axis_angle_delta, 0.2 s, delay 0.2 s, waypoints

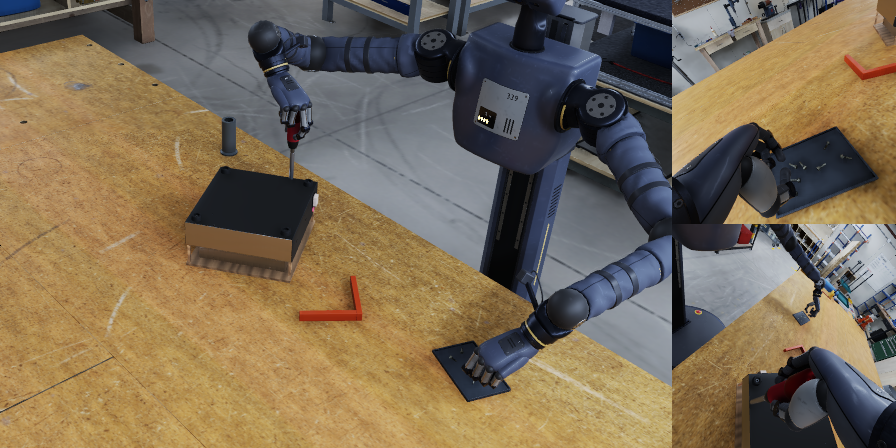R 459 -331 246, 1 -4 -100, 7 100 -4, 20, tips 15 27 124, 24 62 125, 6 63 125, -10 43 56, -22 42 51. L 604 327 29, -11 -26 -96, -92 39 0, 3, tips 18 -34 106, 18 -60 108, 6 -43 74, -10 -40 66, -21 -39 60. Base. Camera 1741 875 1152, -64 -53 -55, -67 74 6

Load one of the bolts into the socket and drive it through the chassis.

right position: 0.0 0.1 0.1; rotation: 0.11 -0.95 0.30 0.4; gripper: 0.5; thumb: 0.4 3.6 -1.5; index: -0.3 -1.7 -0.7; middle: -0.1 -1.5 -0.7; ring: 0.0 -0.1 0.0; little: 0.1 -0.1 0.1
left position: 0.0 0.0 0.0; rotation: 0.36 0.90 -0.26 0.3; gripper: 0.3; thumb: 0.0 -0.1 0.0; index: 0.0 0.0 0.0; middle: 0.0 0.0 -0.1; ring: 0.0 0.0 0.0; little: 0.0 0.0 -0.1
base: 0.0 0.0 0.0
